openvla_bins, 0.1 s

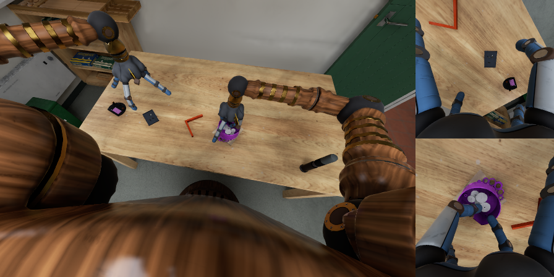R 121 -89 815, 0 43 90, -81 -54 25, 24, tips 0 -22 179, 146 0 157, 0 22 179, -146 0 157. L -334 -237 703, 1 43 90, -18 89 -42, 178, tips 0 99 179, 146 0 157, 0 -99 179, -144 0 160. Base. Camera 828, 0 -43 -90

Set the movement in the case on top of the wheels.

128 128 128 128 128 128 32 128 128 128 128 128 128 128 128 128 128 128 128 116 126 135 130 130 131 212 128 127 128 128 128 128 128 132 128 128 128 128 128 128 128
